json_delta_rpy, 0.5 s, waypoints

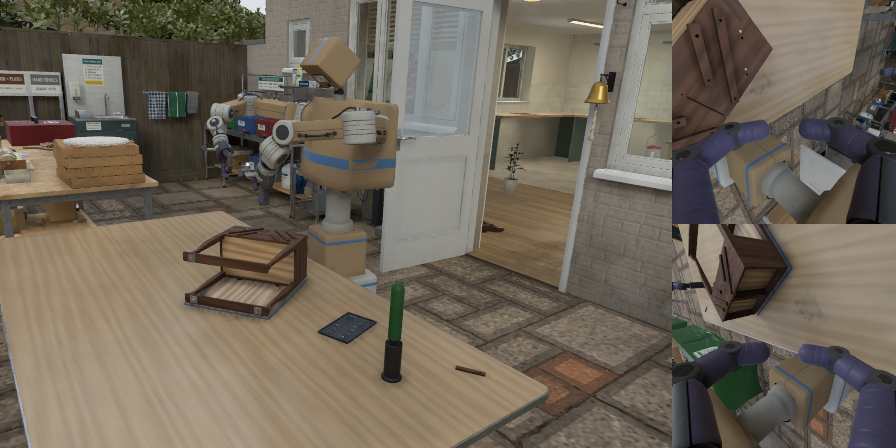R 386 -177 281, 0 71 -70, 0 -70 -71, 23, tips 0 -20 130, 0 20 131. L 388 174 281, 0 -71 -71, 9 -71 70, 23, tips 0 20 130, 0 -19 131. Base. Camera 881 1716 654, -43 -86 -28, -90 44 4

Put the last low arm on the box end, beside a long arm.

{"right": {"position": {"x": 0.1, "y": -2.1, "z": -0.3}, "rotation": {"roll": 0.2, "pitch": 0.0, "yaw": -0.1}, "thumb": {"thumb_x": 0.0, "thumb_y": 0.8, "thumb_z": 0.1}, "index": {"index_x": 0.0, "index_y": 0.1, "index_z": -0.1}}, "left": {"position": {"x": 0.1, "y": -2.1, "z": 0.3}, "rotation": {"roll": 0.2, "pitch": 0.0, "yaw": 0.0}, "index": {"index_x": 0.0, "index_y": 0.7, "index_z": 0.0}}, "base": {"forward": -7.6, "left": 39.8, "turn_left": 1.5}}
